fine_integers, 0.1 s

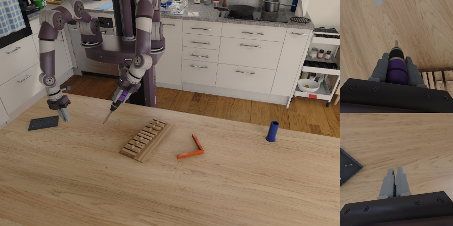R 470 -170 71, 3 22 -98, -5 98 22, 8. L 446 128 216, 19 -52 -83, -67 55 -50, 36. Base. Camera 1397 602 876, -79 -19 -58, -23 97 0
47049,-17028,7142,-684,30842,3385,808,44619,12785,21574,11733,-27308,9018,3563,0,0,0

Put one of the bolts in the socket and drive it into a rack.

46859,-21055,7038,-6957,29332,2487,904,45721,14178,22076,13931,-26313,7839,2563,-3,-5,1
